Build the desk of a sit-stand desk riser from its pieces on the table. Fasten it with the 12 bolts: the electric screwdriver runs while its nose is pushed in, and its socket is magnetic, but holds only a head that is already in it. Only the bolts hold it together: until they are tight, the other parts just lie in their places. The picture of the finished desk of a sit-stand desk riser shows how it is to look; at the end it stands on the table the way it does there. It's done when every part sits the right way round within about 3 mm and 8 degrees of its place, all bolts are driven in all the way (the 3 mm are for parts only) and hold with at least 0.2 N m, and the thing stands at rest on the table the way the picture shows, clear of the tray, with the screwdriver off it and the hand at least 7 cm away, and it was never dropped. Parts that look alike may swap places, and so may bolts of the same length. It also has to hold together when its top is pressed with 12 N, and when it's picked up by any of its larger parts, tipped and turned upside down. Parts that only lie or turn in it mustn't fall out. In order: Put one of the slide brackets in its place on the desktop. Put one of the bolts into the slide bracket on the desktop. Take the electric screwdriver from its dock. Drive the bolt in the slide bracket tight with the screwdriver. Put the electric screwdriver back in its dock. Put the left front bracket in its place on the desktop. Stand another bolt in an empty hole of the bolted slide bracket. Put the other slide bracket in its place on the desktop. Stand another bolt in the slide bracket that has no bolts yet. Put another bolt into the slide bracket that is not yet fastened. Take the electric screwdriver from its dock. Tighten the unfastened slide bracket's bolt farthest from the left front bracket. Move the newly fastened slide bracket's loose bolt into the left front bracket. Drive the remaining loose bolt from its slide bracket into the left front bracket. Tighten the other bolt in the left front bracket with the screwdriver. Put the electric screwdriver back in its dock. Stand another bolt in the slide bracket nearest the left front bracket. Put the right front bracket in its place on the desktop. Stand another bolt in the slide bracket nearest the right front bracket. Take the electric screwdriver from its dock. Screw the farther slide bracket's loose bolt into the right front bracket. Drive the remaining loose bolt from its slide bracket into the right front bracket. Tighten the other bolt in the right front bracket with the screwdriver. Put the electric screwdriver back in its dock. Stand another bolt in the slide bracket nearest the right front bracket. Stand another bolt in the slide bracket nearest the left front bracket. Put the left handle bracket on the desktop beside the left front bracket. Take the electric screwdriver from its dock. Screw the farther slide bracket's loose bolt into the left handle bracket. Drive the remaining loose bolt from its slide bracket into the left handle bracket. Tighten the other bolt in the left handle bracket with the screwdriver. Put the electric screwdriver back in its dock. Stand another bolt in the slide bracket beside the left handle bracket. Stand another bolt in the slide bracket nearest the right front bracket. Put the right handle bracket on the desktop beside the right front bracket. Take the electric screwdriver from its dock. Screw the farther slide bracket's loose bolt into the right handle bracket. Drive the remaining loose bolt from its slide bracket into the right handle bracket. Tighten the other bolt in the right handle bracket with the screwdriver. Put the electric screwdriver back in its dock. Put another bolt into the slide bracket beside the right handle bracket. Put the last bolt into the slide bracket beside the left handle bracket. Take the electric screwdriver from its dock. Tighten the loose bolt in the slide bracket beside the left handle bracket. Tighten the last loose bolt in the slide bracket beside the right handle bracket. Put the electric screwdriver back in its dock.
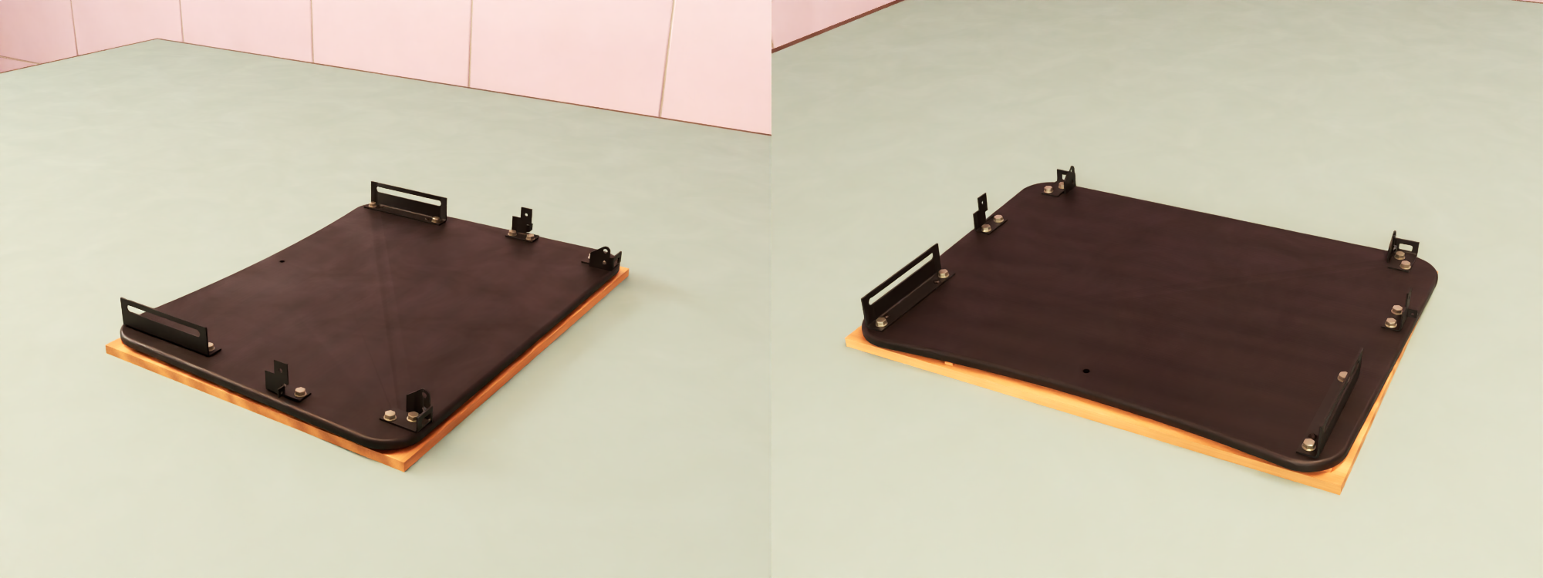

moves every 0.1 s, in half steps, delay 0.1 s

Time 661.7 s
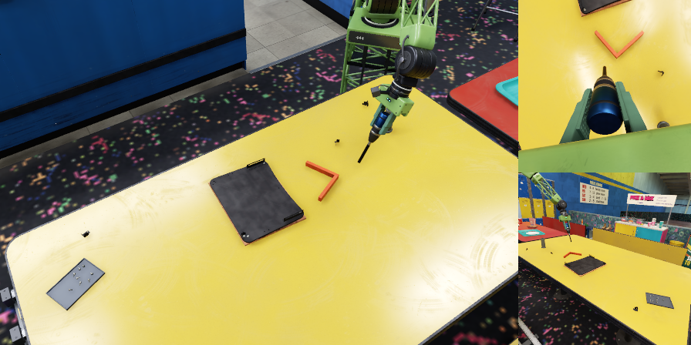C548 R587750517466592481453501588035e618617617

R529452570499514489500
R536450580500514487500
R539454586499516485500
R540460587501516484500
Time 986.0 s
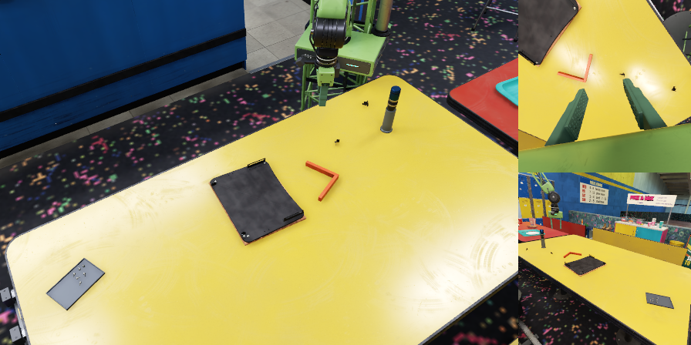C548 R540740544497600500503500600060e554589618

B559461488
B559463489
B557464490
B554465490
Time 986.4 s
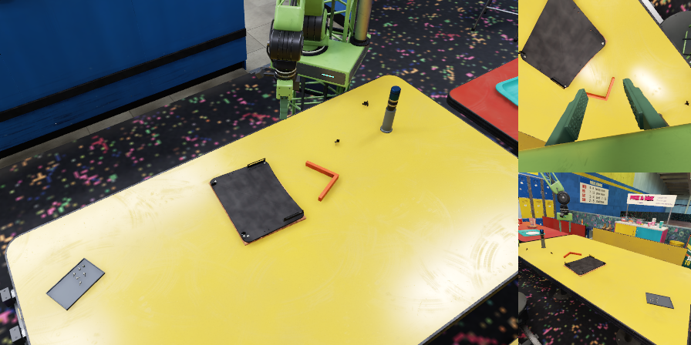C548 R509740528497600500506500600060e525589602

B551468490
B549471491
B545474492
B540476493
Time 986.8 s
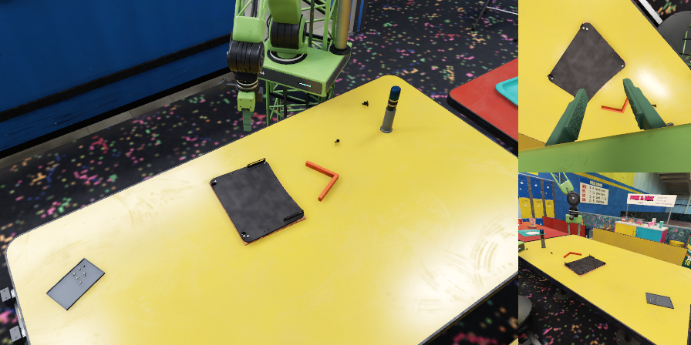C548 R481740516497600500509500600060e500589589

B534479493
B529483494
B524487496
B518490497
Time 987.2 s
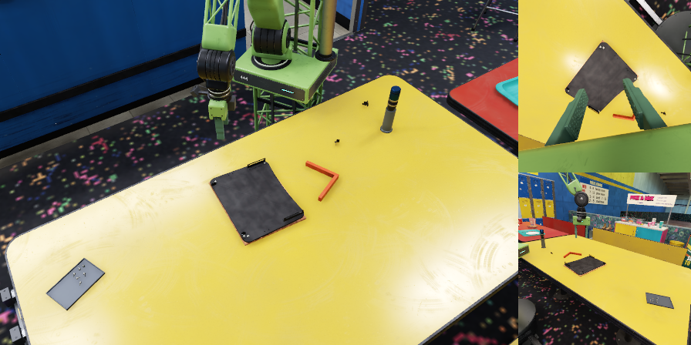C548 R462740507497600500511500599060e483589580

B512493498
B506497499
hold
hold
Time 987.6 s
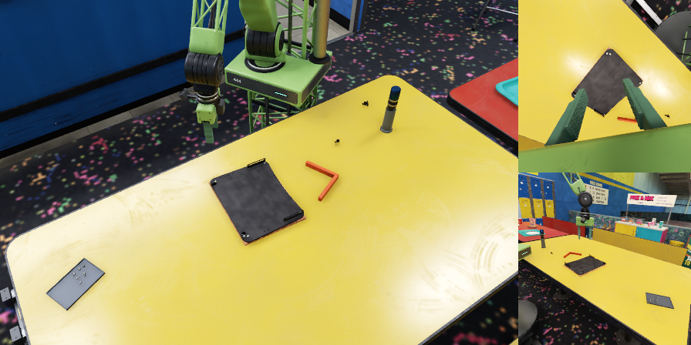C548 R456740504497600500512500599060e476589576

hold
hold
hold
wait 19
R500500500500500500503
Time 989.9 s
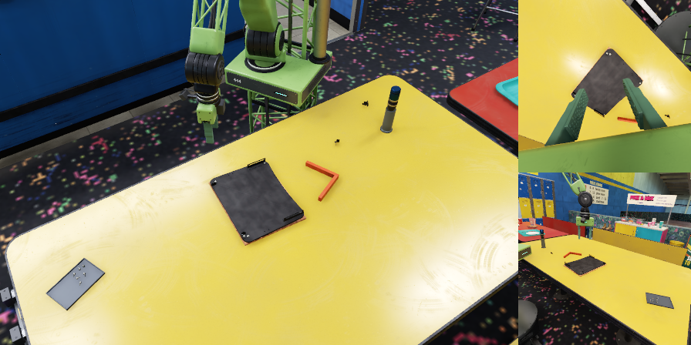C548 R456740504497600500512500599060e477589577

R492506493501504497503
R481512484500508496493
R464524471500514491500
R450530460502518486497
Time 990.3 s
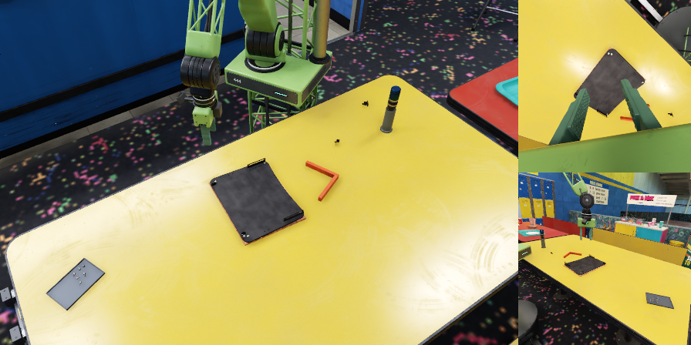C548 R453741501500600500516500599055e475590574

R437538448502522481500
R436540444500524482496
R435540447498524481500
R436542444496524482495
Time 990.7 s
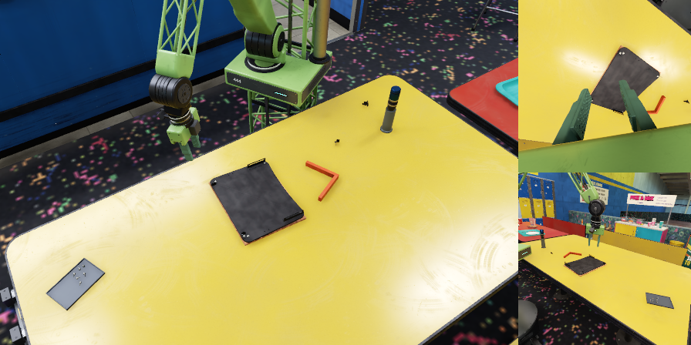C548 R440749490513599500532495595047e462599563

R434542445495522480500
R436544444493522481496
R435544443491522480500
R438542439491520480496
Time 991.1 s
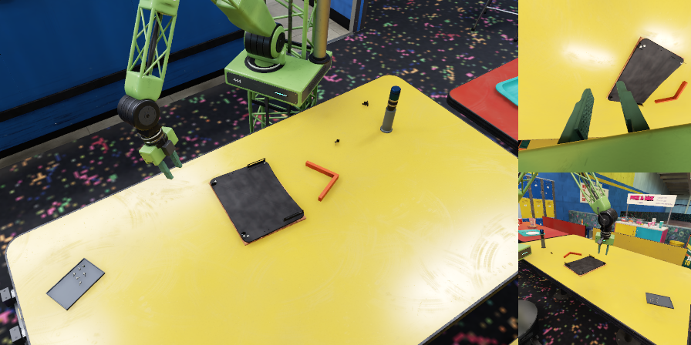C548 R426759478527596493547493588039e446611553

R435542438491520480500
R433544439489520481495
R430544442487518482500
R430544442487518482496
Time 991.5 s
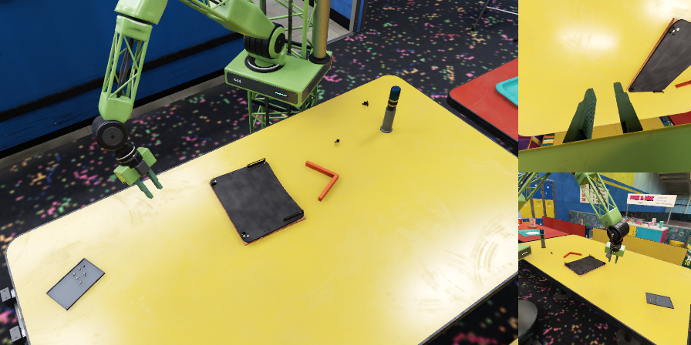C548 R411768465539590482558491581030e431625545

R432546442484518481500
R434544441482518482500
R431542440481518484500
R429540441481518484500
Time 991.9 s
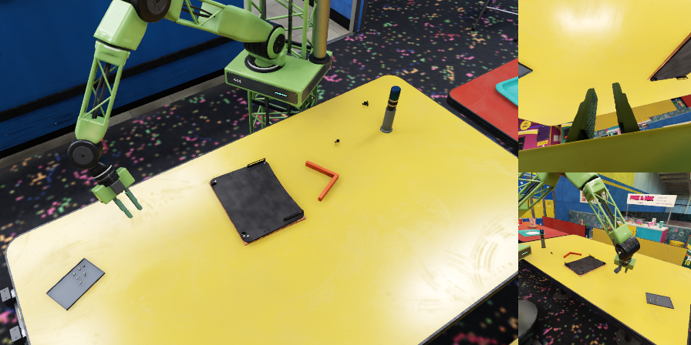C548 R396777453547582467567491574026e415641539

R431542440481516483500
R433540439479516484500
R433540439478516486500
R431540440477516489500
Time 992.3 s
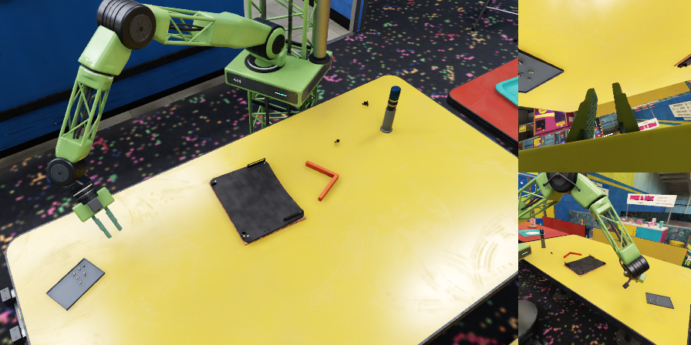C548 R381786440551570450574492566026e402659535

R429542441477516489500
R430544438474516488500
R436540444475514490500
R444536452479512492500
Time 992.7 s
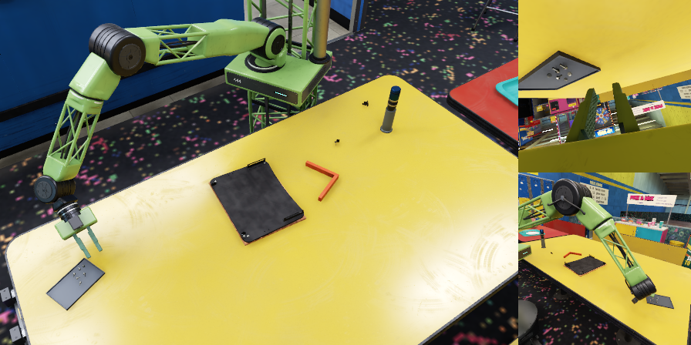C548 R365795427551556434581496559026e391679532

R460522462482510495500
R473518471486506498500
R486508485491504500500
hold
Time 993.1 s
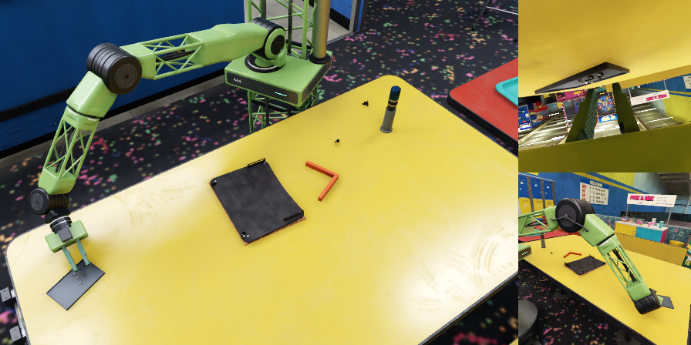C548 R357800420548546426584500555026e385693530

hold
hold
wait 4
R499500498
hold
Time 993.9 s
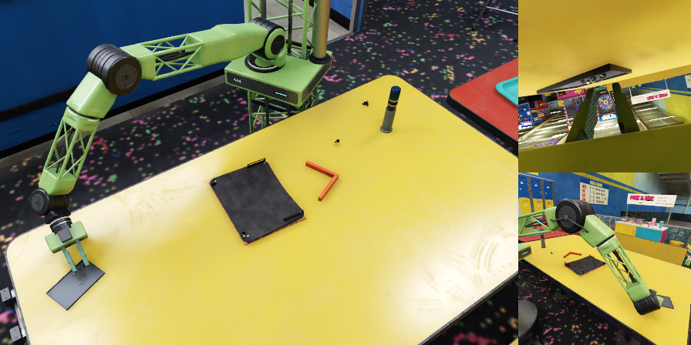C548 R357800420548546425584501554026e385694530

hold
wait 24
R500500500500500500486
R501504497500504500500
R502506495500506500500
